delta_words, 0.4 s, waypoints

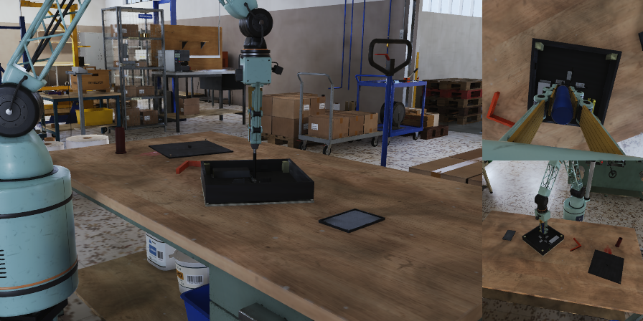R 44 251 1485, 0 100 0, 13 0 -99, 31. Base. Camera 419, 0 22 98, 100 0 0

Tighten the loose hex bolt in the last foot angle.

R left 1 down 5 close 10
